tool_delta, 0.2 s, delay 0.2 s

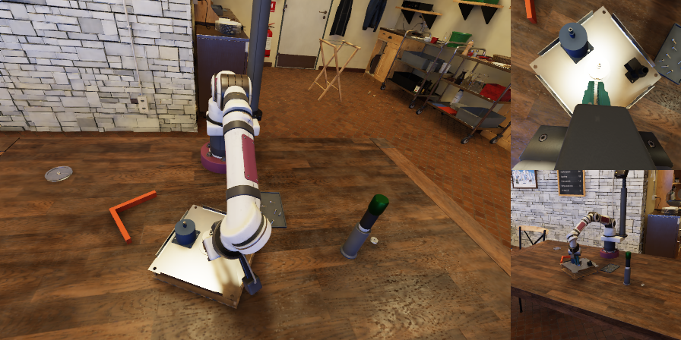R -36 492 304, -22 90 39, 87 0 48, 6. Camera 1329, 7 62 78, 99 -11 0

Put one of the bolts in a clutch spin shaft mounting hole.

R501501504500500500494
